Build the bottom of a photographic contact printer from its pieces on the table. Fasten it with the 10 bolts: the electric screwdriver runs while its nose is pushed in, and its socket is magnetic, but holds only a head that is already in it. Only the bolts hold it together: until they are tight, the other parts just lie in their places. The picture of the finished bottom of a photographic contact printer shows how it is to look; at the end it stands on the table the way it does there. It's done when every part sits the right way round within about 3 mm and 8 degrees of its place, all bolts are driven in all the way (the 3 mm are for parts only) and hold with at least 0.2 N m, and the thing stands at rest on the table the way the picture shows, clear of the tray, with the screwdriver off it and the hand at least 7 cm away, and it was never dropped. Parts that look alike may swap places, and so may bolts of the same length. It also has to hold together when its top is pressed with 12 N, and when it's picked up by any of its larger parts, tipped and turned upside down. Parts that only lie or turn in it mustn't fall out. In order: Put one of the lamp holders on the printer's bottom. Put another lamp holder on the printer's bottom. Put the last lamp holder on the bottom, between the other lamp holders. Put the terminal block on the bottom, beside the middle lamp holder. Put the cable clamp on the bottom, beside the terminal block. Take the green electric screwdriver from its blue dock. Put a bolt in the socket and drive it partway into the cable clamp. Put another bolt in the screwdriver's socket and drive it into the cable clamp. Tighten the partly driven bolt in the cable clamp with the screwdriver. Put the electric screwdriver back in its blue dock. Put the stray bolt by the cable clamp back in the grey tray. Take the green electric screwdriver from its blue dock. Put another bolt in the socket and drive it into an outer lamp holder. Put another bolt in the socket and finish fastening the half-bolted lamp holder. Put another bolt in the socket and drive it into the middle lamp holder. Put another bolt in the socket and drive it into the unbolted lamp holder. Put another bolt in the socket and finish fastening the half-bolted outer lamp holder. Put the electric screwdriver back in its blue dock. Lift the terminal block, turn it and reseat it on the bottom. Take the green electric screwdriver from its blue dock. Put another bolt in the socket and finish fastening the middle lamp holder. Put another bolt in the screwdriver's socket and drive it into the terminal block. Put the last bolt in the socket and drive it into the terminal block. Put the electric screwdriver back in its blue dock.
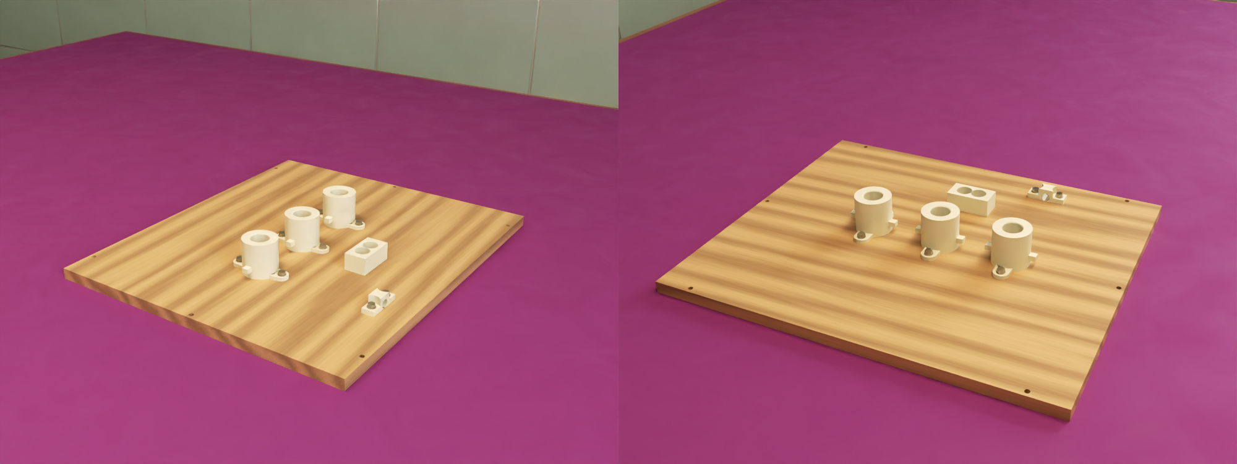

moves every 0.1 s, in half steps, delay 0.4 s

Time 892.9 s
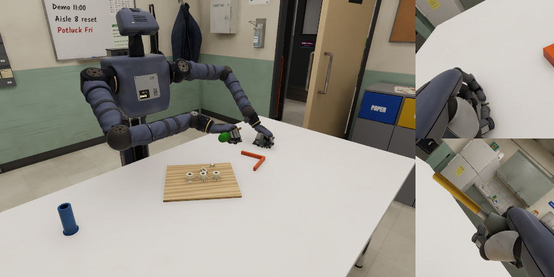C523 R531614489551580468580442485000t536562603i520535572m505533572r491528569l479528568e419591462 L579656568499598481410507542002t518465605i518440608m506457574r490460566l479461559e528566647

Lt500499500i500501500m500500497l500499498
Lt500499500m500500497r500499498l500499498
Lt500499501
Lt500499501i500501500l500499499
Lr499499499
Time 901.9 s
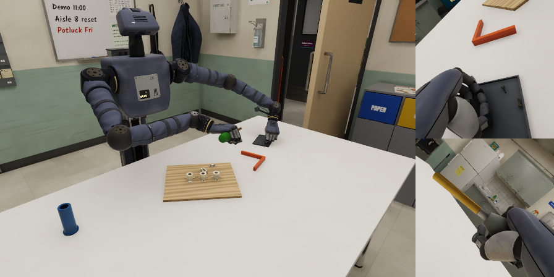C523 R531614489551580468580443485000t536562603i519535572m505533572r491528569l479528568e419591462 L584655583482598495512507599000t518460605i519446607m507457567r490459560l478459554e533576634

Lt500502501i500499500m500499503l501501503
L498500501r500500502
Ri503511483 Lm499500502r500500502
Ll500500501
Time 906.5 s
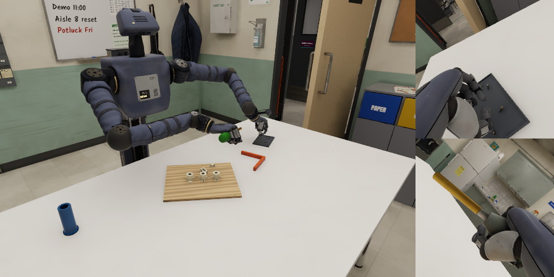C523 R531614489551580468580443485000t536562603i519535572m505533572r491528569l479528568e419591462 L581643585518598495440507420003t517466606i518440608m506456574r490460566l478461560e533568638

hold
hold
Rl499513477
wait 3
L500500500
L504512498
Rl499513478 L507526496500502500500
L512540494500506500500
L514548493
L511544494499504498500
L505532497
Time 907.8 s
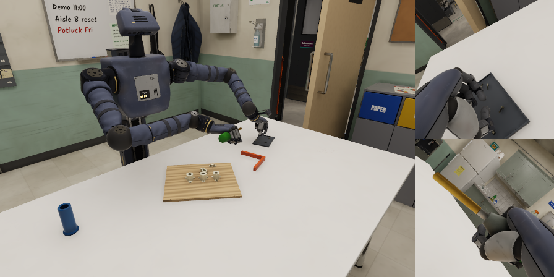C523 R531614489551580468580443485000t536562603i519535572m505533572r491528569l479528567e419591462 L581644585517598495440507420003t517466606i518440608m506456574r490460566l478461560e534568638

Ri503511483 L502518499
L498510501
Lt501501501
hold
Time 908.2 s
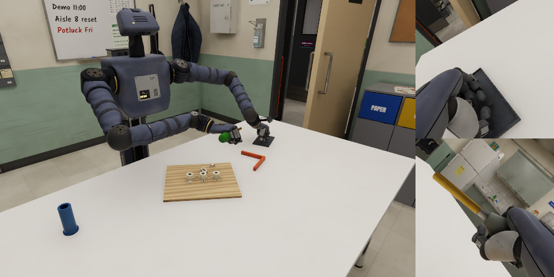C523 R531615489551580468580443485000t536562603i519535572m505533572r491528569l479528568e419591462 L584654584517598495438507422003t517466606i518440608m506456574r490460566l478461560e534572634

Lt500501501
Ri502511483 Lt500499500i500502499m500500499r500500499l500500499
Li500503499m500500497r500500497l501500497
Lm500500497
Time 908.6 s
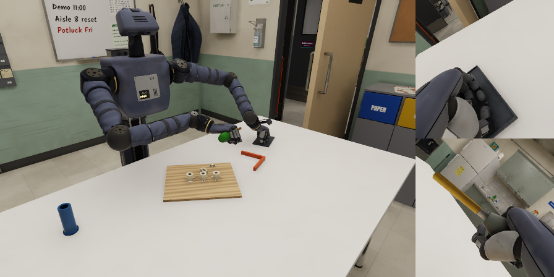C523 R531614489551580468580442485000t536562603i520535572m505533572r491528569l479528568e419591462 L584656584518598494437507422002t518465605i518440608m506456574r490460566l478461560e534573634

Lt500499501m500500497r500500497l501500497
Lt500499501i500501500m500500497r500500497
Lt500499501i500501500m500500497r500499498l500499498
Li500501500r500499498
Lt500499501i500501500m500500498l500499499
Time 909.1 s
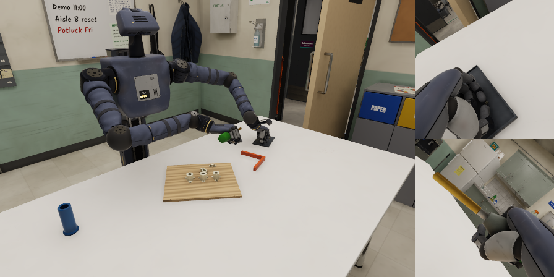C523 R531614489551580468580442485000t536562603i520535572m505533572r491528569l479528568e419591462 L584656584518598494437507422000t518464604i519443607m506456571r490460563l479461557e534573634

Lr500499499
Li500501500
Lt500499500l500500499
hold
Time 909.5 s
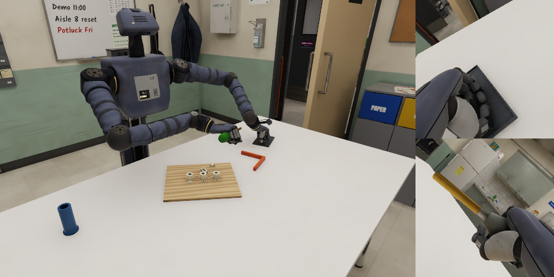C523 R531614489551580468580442485000t536562603i520535572m505533572r491528569l479528568e419591462 L584656584518598494437507422000t518463605i519444607m506456568r490459560l479460555e534573634

Li500501499
Ri501511482 Lt500499501
Li500501500
hold
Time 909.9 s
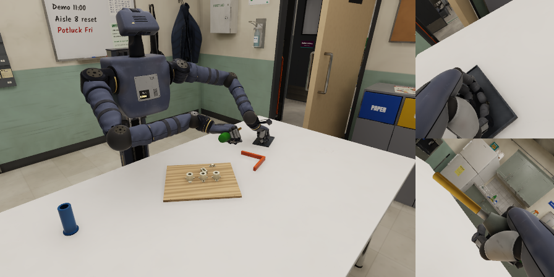C523 R531614489551580468580442485000t536562603i520535572m505533572r491528569l479528568e419591462 L584656584518598494437507422000t518462604i519445607m506456566r490458560l478460554e534573634

hold
R500500500500500500500 L500500500i500501500
Ri502511483 Lt499500501
hold
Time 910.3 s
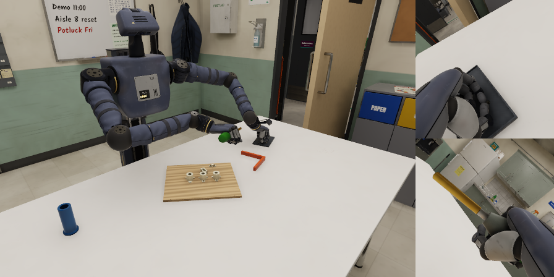C523 R531614489551580468580442485000t536562603i519534572m505533572r491528569l479528568e419591462 L584656584518598494437507422000t518460604i519445607m506456566r490458559l478460554e534573634

Lt500499501i500501500
Lt500499500
Li500502499
hold
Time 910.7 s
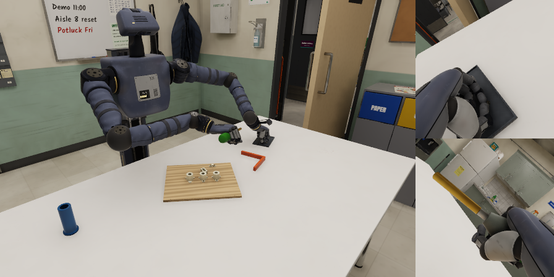C523 R531615489551580468580442485000t536562603i519534572m505533572r491528569l479528568e419592462 L584656584518598494437507422000t518460605i519446607m506456566r490458559l478460554e534573634

L499502503
hold
hold
L499502503
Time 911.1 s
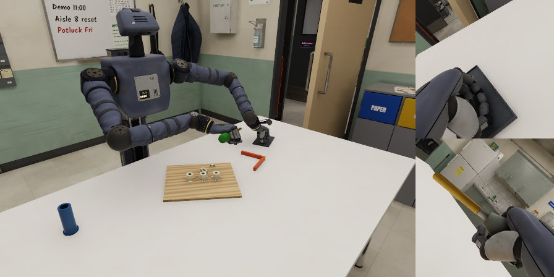C523 R531615489551580468580442485000t536562603i519534572m505533572r491528569l479528568e419592462 L584656584518598494437507422000t518460605i519446607m506456566r490458559l478460554e534573634

Ri502511483
Rl498513478
hold
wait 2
Rl499513478
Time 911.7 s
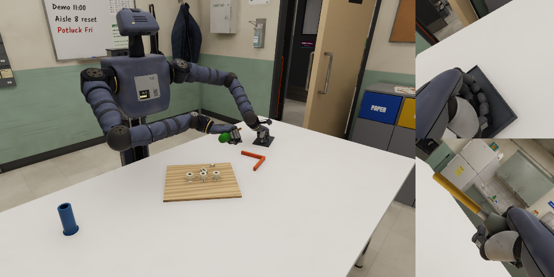C523 R531615489551580468580442485000t536562603i519534572m505533572r491528569l479528568e419592462 L584656584518598494437507422000t518460605i519446607m506456566r490458559l478460554e534573634

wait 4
L499500503
L501496502500502500500
L499488498
L495478494498506501500
Rr499514482 L485470485495514503500i500501500
L476466476490524503500
L467466463487538505500
L458468450480550506500t500498500
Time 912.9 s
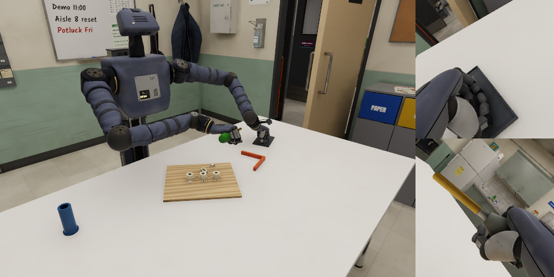C523 R531615489551580468580442485000t536562603i519534572m505533572r491528569l479528568e419592462 L584655584518598494437507423000t518460605i519446607m506456566r490458559l478460554e534573634

L450470438479556507500
L445472434477560508500i500502499
L447472433475562508500t500498499
L450474434475562508500
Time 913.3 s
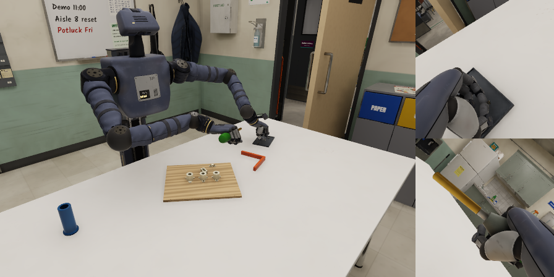C523 R531615489551580468580442485000t536562603i519534572m505533572r492528569l479528568e419592462 L579649578513598485424501435000t518460605i519446607m506456566r490458559l478460554e533568639

L450474434475562508500
Rr498514482 L450472434475562508500
L449472432475562508500
L450474434477560508500
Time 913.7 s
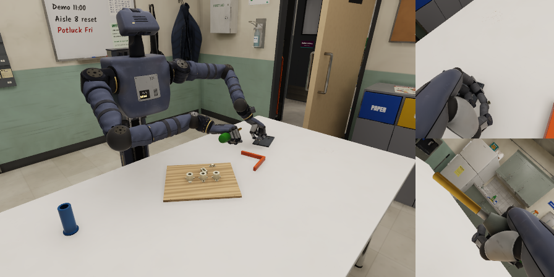C523 R531615489551580468580442485000t536562603i519534572m505533572r492528569l479528568e419592462 L568642564498594467404488474000t518459606i519446607m506456566r490458559l478460553e529563646

L455478440480554508500
L463482447481544507500
L474488459487532505500
Ri503511483 L483492473492520502500
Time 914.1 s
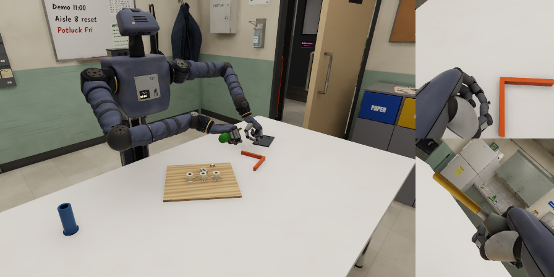C523 R531615489551580468580442485000t536562603i519534572m505533572r491528569l479528568e419592462 L556637549474587458404482521000t518459606i519446607m506456566r490458559l478460553e528561648

L491496487494510501500
hold
Ri502511483
hold
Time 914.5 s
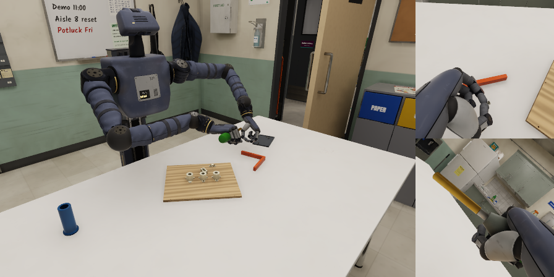C523 R531615489551580468580442485000t536562603i519534572m505533572r491528569l479528568e419592462 L547633538456580459417482553000t518459606i519446607m506456566r490458559l478460553e530563645

hold
hold
hold
Li500502500
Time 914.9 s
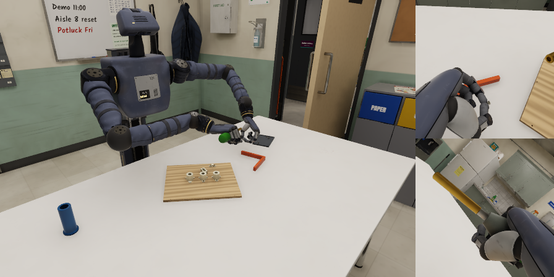C523 R531615489551580468580442485000t536562603i520534572m505533572r491528569l479528568e419592462 L546632536454578459420483557000t518459606i519446607m506456566r490458559l478460553e531564644

hold
hold
Lt500497498
hold
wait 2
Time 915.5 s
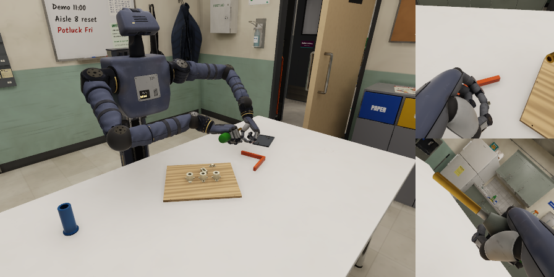C523 R531615489551580468580442485000t536562603i520534572m505533572r491528569l479528568e419592462 L546632536454579459420483557000t518459606i519447608m506456566r490458559l478460553e531564644

hold
hold
hold
hold
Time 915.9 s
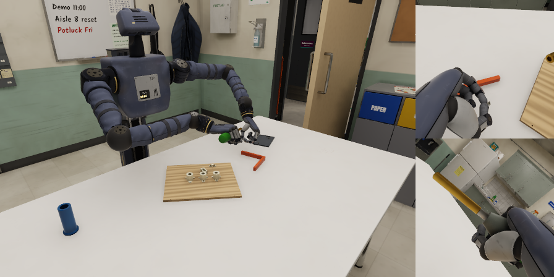C523 R531615489551580468580442485000t536562603i520534572m505533572r491528569l479528568e419592462 L546632536454579459420483557000t517459606i519446608m506456566r490458559l478460553e531564644

Lt501497499
hold
Rl499513479 Li501503499
hold
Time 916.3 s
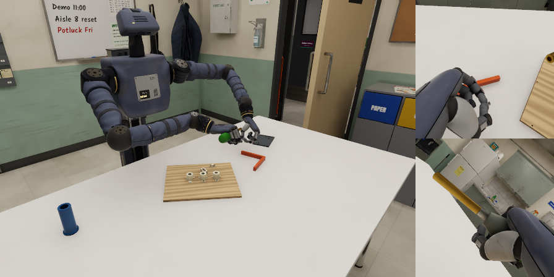C523 R531615489551580468580442485000t536562603i520534572m505533572r491528569l479528568e419592462 L546632536454579459420483557000t517459606i519446608m506456566r490458559l478460553e531564644

Ri501511483
hold
L500498500
R501500506496500500500 L500498500505504506500
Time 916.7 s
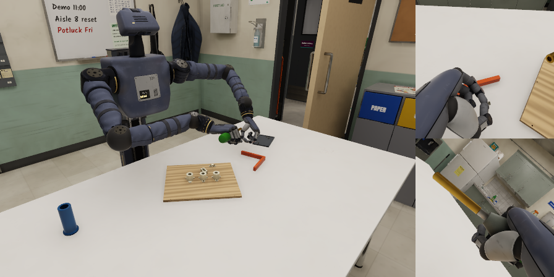C523 R531615489551580468580442485000t536562603i520534572m505533572r491528569l479528568e419592462 L546632536454579459420483557000t518459606i519447608m506456566r490458559l478460553e531564644

R505504513489500497500 L502498499512508514500
R512512523481502494500 L503498496516512523500t501497498e517504471
R516516530473502491500 L503498496520514530500
R518520538469502489500i502511484 L501496497519514528500
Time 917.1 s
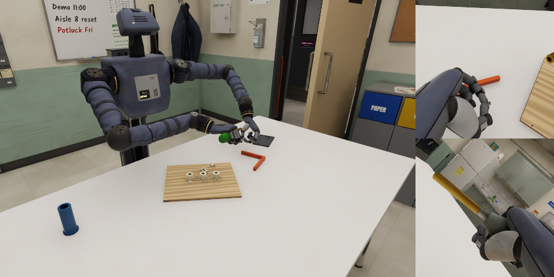C523 R531615489552580468580442485000t536562603i519535572m505533572r491528569l479528568e419592462 L546632536453578459420483557000t518459606i520447608m506456566r490458559l478460553e531564644

R518522543468502487500 L499498498514512522500
R512518541475502491500m500509483 L500498500508506512500
R509512534481502494500 L500498500
R504506521489500497500e517502516
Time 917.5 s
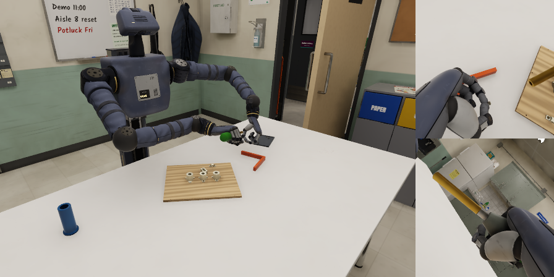C523 R534617494555571456577436494000t536562603i519535572m505533572r491528569l479528568e422595467 L546632536437573474430461560000t518459606i520447608m506456566r490458559l478460553e534565639

R504502512495500498500
L500498500500500500500
Rm500510484l499513478
L498500501
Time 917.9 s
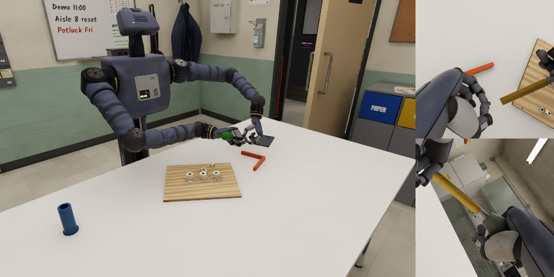C523 R537621501559558444572431504000t536562603i519535572m506533572r491528569l479528568e428599475 L546631536430569480436453561000t518459606i520447608m506456566r490458559l478460553e536567634

Ri502511483
hold
hold
hold
hold
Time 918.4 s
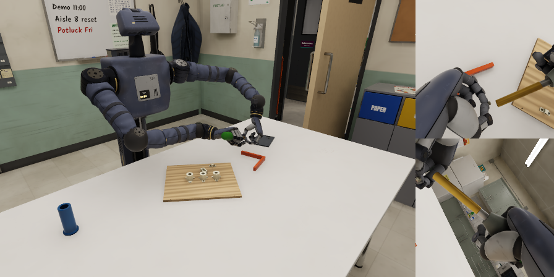C523 R537621502559557443572430505000t536562603i519535572m506533572r491528569l479528568e429599476 L546631536430569480436453561000t518459606i520447608m506456566r490458559l478460553e536567634

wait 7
Rm499510484 Li500502499
hold
hold
Rm500510484
hold
hold
Rl498513479
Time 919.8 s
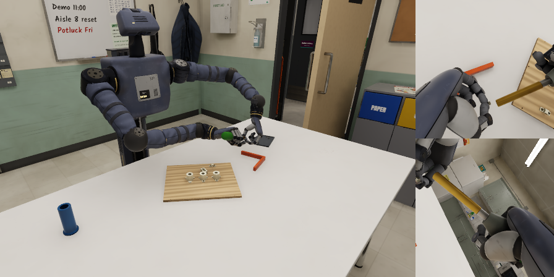C523 R537621502559557443572430505000t536562603i519535572m505533572r491528569l479528568e429599476 L546632536430569480436453561000t518459606i519447608m506456566r490458559l478460553e536567634

Ri503511483
hold
hold
hold
hold
Ri502511483
Rl499513478
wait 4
R500500500504498503500m500510485
R501514497511498508500
R505528493521496514500
R509546491532494519500
R512552492536494522500
R507540496527494517500e500494496
R505520504516496510500
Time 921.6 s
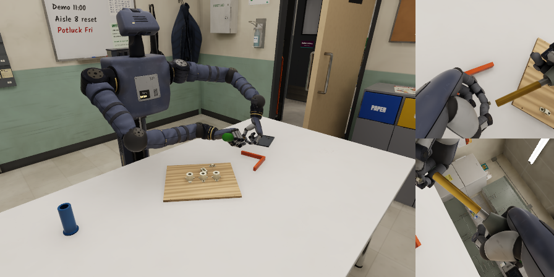C523 R538624501558561447574433502000t536562603i520535572m506533572r491528569l479528568e429599476 L546632536430569480436453561000t518459606i519447608m506456566r490458559l478460553e536567634

R501506506
R501500506
R499498503i501511483
hold
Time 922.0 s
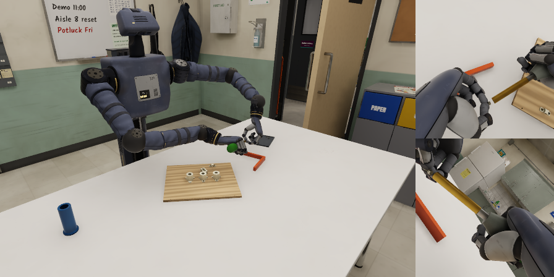C523 R540634501551578464582443493000t536562603i520535572m506533572r491528569l479528568e428600475 L546631536430569480436453561000t518459606i519447608m506456566r490458559l478460553e536567634

hold
hold
Ri502511483
hold
hold
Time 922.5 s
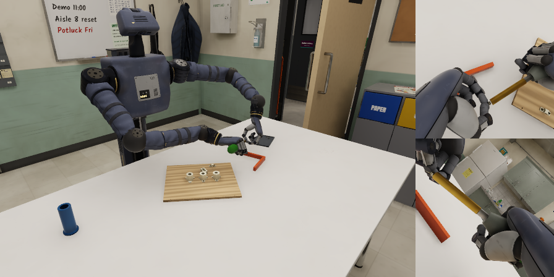C523 R540634502551579465582443492000t536562603i519535572m506533572r491528569l479528568e428600476 L546632536430569480436453561000t518459606i519447608m506456566r490458559l478460553e536567634

hold
hold
hold
hold
Rr499514482
hold
hold
hold
hold
hold
hold
R500498500i502511483
Rr498514482
hold
R498498501
hold
Rm499510484
hold
hold
Rm500510484
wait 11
R500498504
R501498506m500510484
R501498506
R500498504i503511483
hold
L499498503
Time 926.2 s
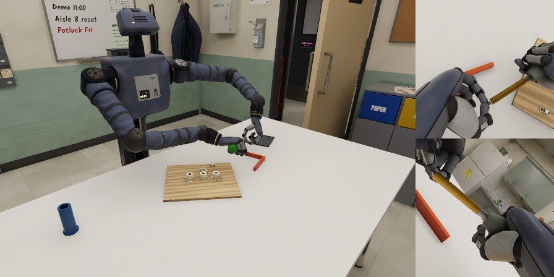C523 R540635502551579465582443492000t536562603i519535572m505533572r491528569l479528568e428600476 L546632536430569480436453561000t518459606i519447608m506456566r490458559l478460553e536567634

Ri502511483 L500498504
L504500507
L506504512
L507504517
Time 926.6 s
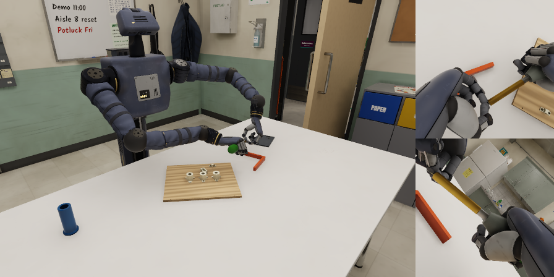C523 R541635502551579465582443492000t536562603i520535572m505533572r491528569l479528568e429600477 L546632537430569480436453561000t518459606i519447608m506456566r490458559l478460553e536567634

L507504519
L506504515t499498499i500503498
L503502510
R500500500500500500500 L498498496
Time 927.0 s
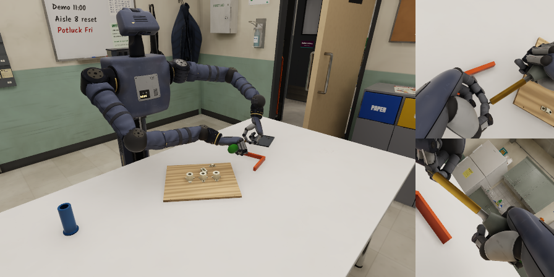C523 R541635503551579465582443492000t536562603i520535572m505533572r491528569l479528568e429600477 L547632538430569480436453561000t518459606i519447608m506456566r490458559l478460553e535566635

hold
R498498501
hold
hold
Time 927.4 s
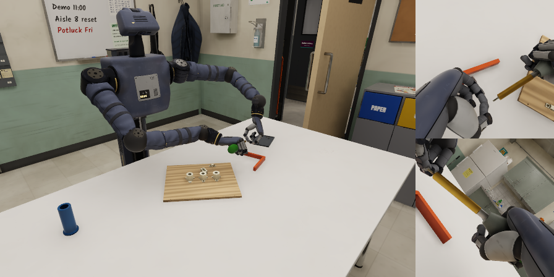C523 R541635503551579465582443492000t536562603i520535572m505533572r491528569l479528568e429600477 L548633541430569480436453561000t518458605i519448608m506456566r490458559l478460553e534566637

hold
hold
hold
hold
